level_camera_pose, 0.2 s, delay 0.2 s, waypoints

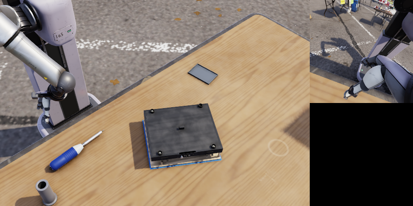R -389 905 709, -30 86 -40, -49 22 84, 81, tips 12 -11 103, 17 85 105, 3 89 105, -11 90 102. Base. Camera 1788, 1 77 64, 100 -1 0
R403726427470586460451522584081t500500500i500500500m500500500r500500500 B500500500

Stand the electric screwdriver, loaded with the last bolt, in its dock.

R408732423461577449499555584081i500503498r500501500
